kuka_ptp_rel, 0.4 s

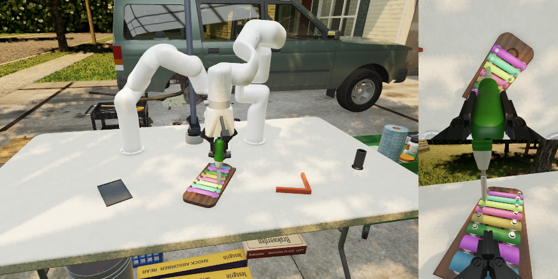R joints 82 37 -2 119 -75 74 155, 342 67 805, 90 -27 -33, -29 -96 0, 0. L joints 14 10 23 111 -6 59 39, 477 36 952, 1 1 -100, 0 -100 -1, 35. Camera 1308 -144 1360, -90 16 -41, 17 99 0

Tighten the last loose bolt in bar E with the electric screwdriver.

L: PTP_REL {A1 0.05, A2 0.16, A3 -0.02, A4 0.67, A5 -0.11, A6 -0.80, A7 0.14}
L: GRIP(0.0)
